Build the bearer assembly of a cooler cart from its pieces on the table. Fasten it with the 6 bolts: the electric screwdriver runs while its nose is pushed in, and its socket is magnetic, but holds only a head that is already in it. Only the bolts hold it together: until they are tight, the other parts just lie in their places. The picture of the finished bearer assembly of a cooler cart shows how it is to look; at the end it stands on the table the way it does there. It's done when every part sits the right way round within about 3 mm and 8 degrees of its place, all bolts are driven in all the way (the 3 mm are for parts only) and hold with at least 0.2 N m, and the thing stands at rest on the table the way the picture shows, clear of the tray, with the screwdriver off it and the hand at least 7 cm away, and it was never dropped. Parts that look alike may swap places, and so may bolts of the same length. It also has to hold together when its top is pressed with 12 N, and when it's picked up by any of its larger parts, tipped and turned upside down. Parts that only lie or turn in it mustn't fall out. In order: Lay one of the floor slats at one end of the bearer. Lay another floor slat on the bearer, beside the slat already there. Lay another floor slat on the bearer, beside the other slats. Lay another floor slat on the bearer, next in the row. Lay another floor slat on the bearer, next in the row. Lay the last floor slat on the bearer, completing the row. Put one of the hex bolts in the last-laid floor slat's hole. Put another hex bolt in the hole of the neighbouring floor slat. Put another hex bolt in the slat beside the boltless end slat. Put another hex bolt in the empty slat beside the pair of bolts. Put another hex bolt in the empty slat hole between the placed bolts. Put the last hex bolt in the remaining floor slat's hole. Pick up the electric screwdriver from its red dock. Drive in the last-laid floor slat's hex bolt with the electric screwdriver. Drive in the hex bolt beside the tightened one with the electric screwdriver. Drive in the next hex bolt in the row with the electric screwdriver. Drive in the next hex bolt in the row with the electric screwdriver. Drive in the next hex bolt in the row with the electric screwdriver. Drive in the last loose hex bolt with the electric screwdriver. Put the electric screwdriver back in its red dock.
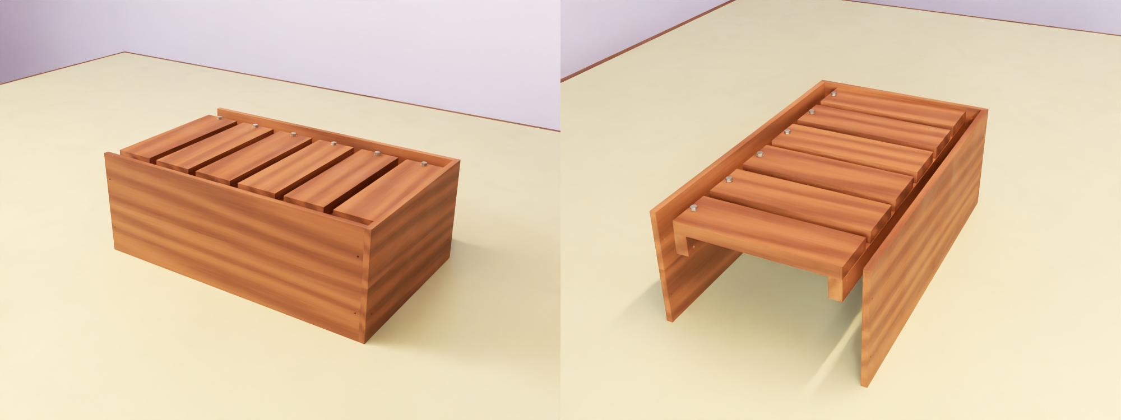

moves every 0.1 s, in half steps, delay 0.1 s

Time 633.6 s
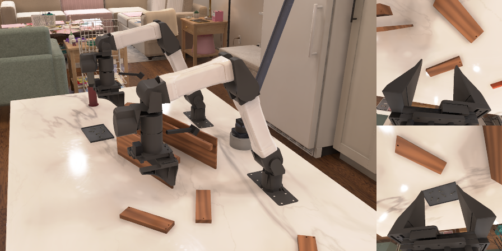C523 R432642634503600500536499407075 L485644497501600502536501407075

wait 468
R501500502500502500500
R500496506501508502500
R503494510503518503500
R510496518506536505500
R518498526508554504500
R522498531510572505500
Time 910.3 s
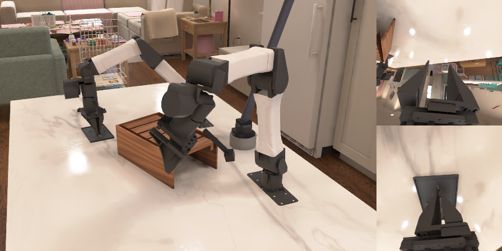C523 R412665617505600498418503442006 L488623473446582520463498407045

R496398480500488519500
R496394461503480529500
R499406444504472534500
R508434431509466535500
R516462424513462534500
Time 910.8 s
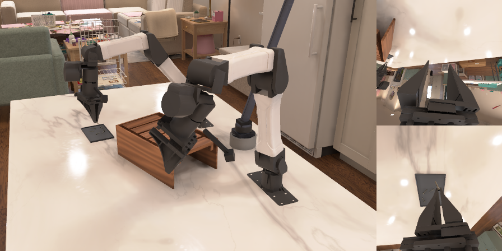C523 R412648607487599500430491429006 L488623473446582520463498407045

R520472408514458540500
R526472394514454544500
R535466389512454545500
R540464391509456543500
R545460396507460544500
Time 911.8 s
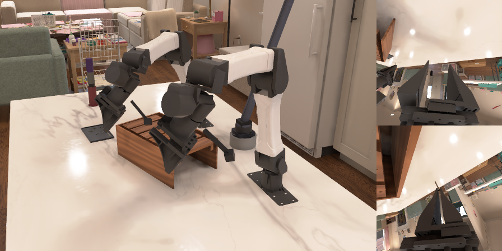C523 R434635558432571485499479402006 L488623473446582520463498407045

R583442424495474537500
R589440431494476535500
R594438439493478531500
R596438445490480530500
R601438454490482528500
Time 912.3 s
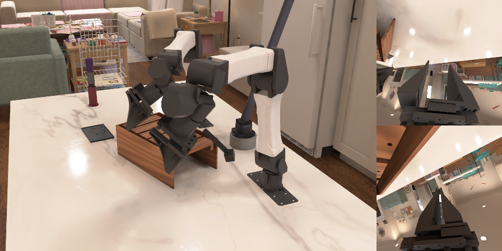C523 R455625541420551468524478406006 L488623473446582520463498407045

R605438461490482528500
R603444468489484524500
R597456476488486523500
R581480485489490518500
R564508491490494514500
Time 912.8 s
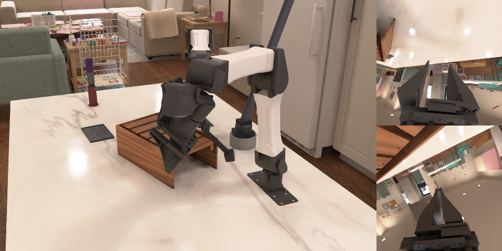C523 R479617532417532454540477411006 L488623473446582520463498407045

R546542494495496510500
R532568496498496507500
R520570498502498506500
R510562499
R506552500503500503500
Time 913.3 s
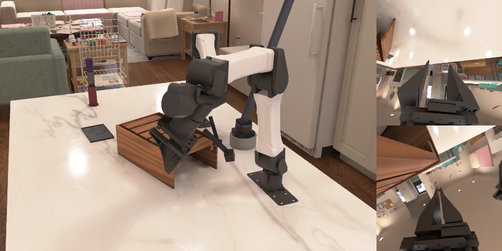C523 R487628531417527451544476413006 L488623473446582520463498407045

R505548503
R505538503
R503530501
hold
hold
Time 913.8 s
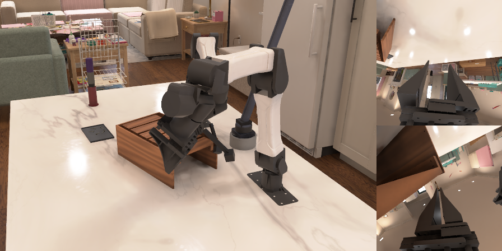C523 R487633531417527451544476413006 L488623473446582520463498407045

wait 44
R501520504504500501500
R501524504
R503526503506500500500
R503526501
R503530501507500502500
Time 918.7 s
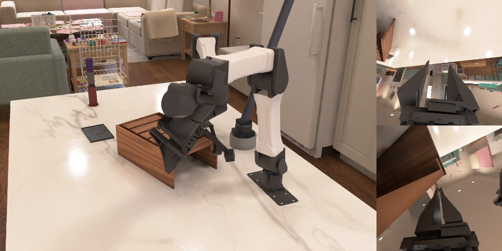C523 R487634532417528451544477413006 L488623473446582520463498407045

R503532503509500501500
R501534504509500501500
R502534506511498501500
hold
R504526505
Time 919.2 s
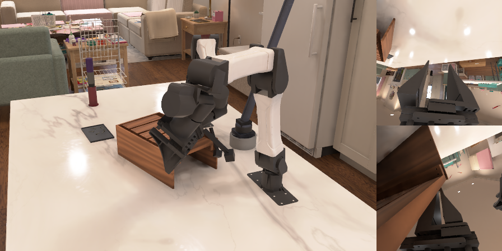C523 R487637532417529451544480413006 L488623473446582520463498407045

hold
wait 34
R501526504506500500500
R501526502
R503526501504500501500
R503522501
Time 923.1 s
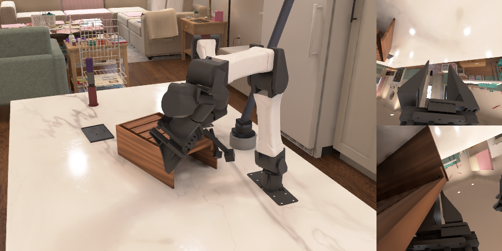C523 R487638531418529452544480413006 L488623473446582520463498407045

R499518503503500501514
R503514501502500499506
R500512500
R502512499503500501500
hold
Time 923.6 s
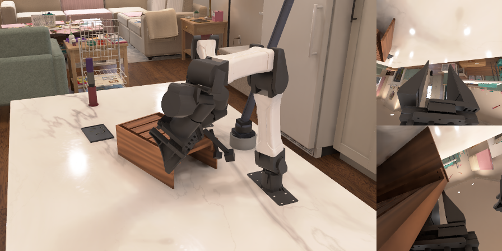C523 R487638531418529451544480413012 L488623473446582520463498407045

R498508501
hold
hold
hold
hold
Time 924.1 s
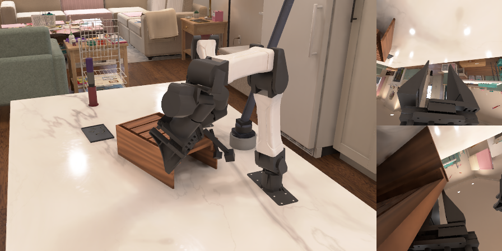C523 R487638531417529451544479413012 L488623473446582520463498407045

hold
hold
hold
hold
hold
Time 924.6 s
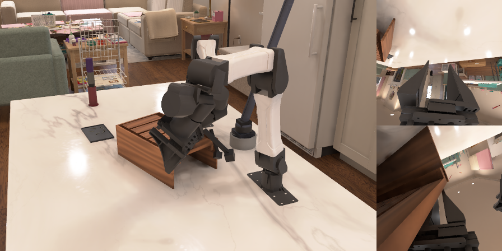C523 R487638531417529451544479413012 L488623473446582520463498407045

hold
hold
hold
hold
hold
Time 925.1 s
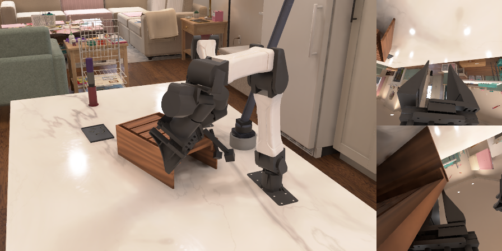C523 R487638531417529451544479413012 L488623473446582520463498407045

hold
hold
hold
hold
hold
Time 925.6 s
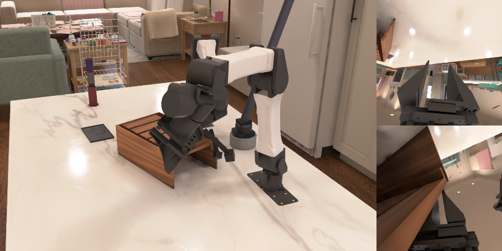C523 R487638531417529451544479413012 L488623473446582520463498407045

hold
hold
hold
hold
hold
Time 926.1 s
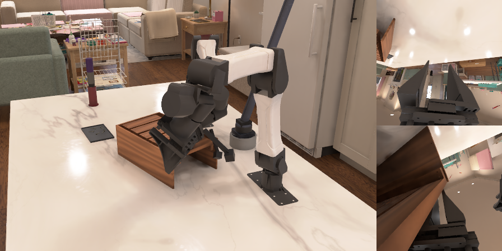C523 R487638531417529451544479413012 L488623473446582520463498407045

hold
hold
hold
hold
hold
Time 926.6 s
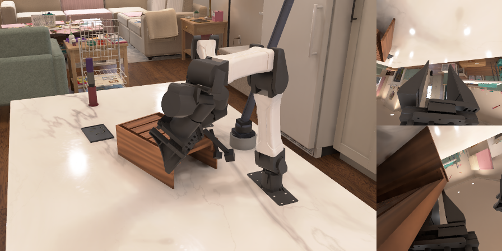C523 R487638531417529451544479413012 L488623473446582520463498407045

hold
hold
hold
hold
hold
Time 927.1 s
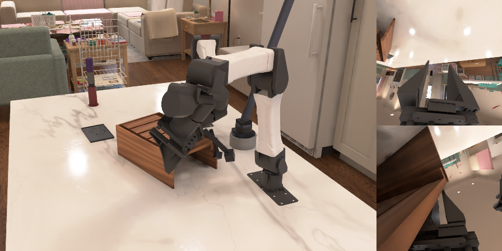C523 R487638531417529451544479413012 L488623473446582520463498407045

hold
hold
hold
hold
hold
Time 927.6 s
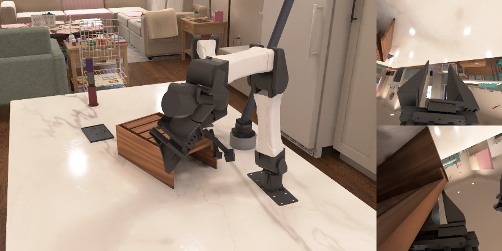C523 R487638531417529451544479413012 L488623473446582520463498407045

hold
hold
hold
hold
hold
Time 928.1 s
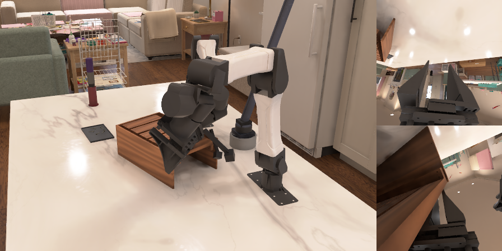C523 R487638531417529451544479413012 L488623473446582520463498407045

hold
hold
hold
hold
hold
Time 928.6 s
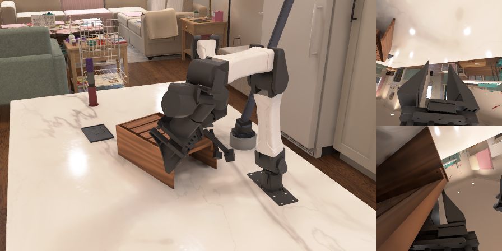C523 R487638531417529451544479413012 L488623473446582520463498407045

hold
hold
hold
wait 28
R502494499498502501500
R504476501496502499500
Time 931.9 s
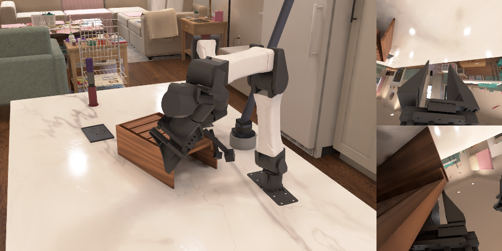C523 R487638531417529451544479413012 L488623473446582520463498407045

R505460503494502500500
R509444503
R504424505496500499500
R493406504497498499505
R479398506502498499500
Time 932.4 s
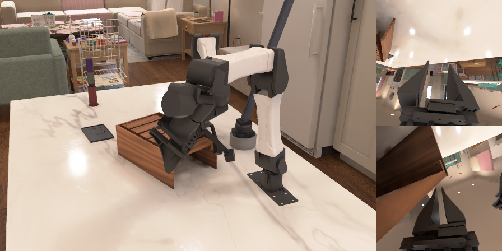C523 R487631533417530452544481412017 L488623473446582520463498407045

R464404511511496501497
R439444519525496499500
R418490525537496499500
R402516536545496497500
R397530540546492494500
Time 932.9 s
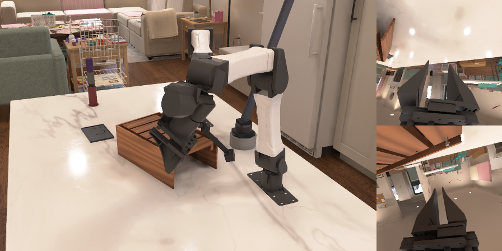C523 R472621538419540458546501411014 L488623473446582520463498407045

R396540549550490491500
R398546557551488488500
R402544564548488485500
R404540569543488483500
R407536577540486481500
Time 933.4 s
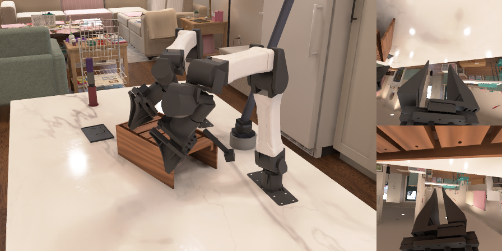C523 R447630552427561471555529422014 L488623473446582520463498407045

R410534582538486480500
R420530581533486477500
R429528576528486477500
R435526581526484475500
R434526592525482471500
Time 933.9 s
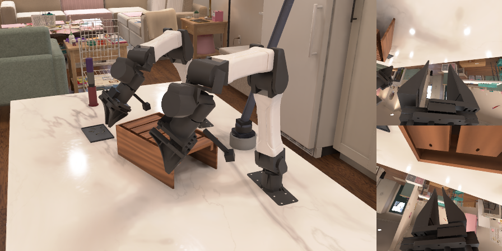C523 R428635571441579481569537438014 L488623473446582520463498407045

R435524602522482470500
R439524607519480467500
R448522608515480466500
R455520610508480466500
R461520612502480466500
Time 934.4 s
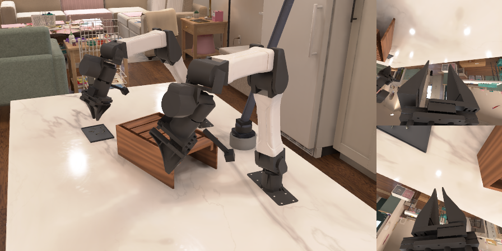C523 R414640597466593486586525455014 L488623473446582520463498407045

R467520611498480467500
R474536598493482471500
R479554582490486476500
R489566558490490482500
R495568539491494490500
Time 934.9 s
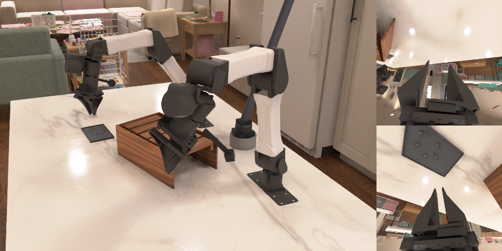C523 R407647619487597478594505466014 L488623473446582520463498407045

R501568525494496495500
R505560515
R502544508498498501500
R501536502498498501500
R498524501497498499500
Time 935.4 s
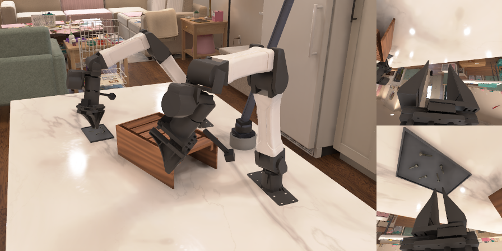C523 R408662623491597477594501467014 L488623473446582520463498407045

R500518500
hold
hold
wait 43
R500514500
R496518499
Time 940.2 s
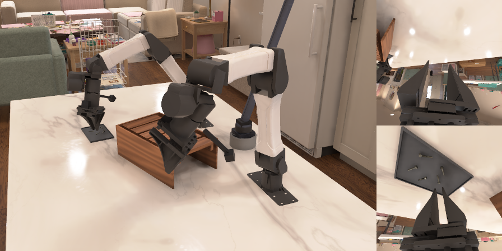C523 R408663622491597477595501467014 L488623473446582520463498407045

R491522497
R491526497
R491522497501500497500
R492518496501500497500
R494518500
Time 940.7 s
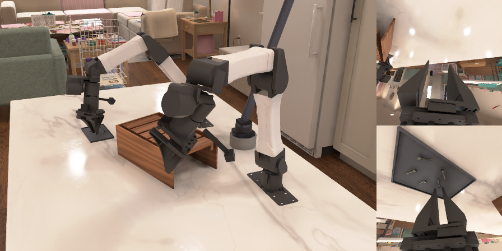C523 R407667622493597478595500468014 L488623473446582520463498407045

R496520501501500496500
R500524500501500496492
hold
hold
R503518501501500496500
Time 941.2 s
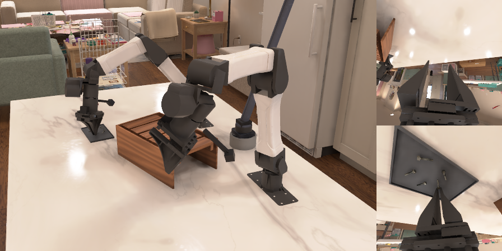C523 R407668622494597478594499467005 L488623473446582520463498407045

hold
R501516502
R499514503501500497500
R498512501
R498508501499500498500
R499492503500500500500
R501476502500498500500
R502474506499488498500
R499480504499470498500
R495486506497442499500
R494494506496416499500
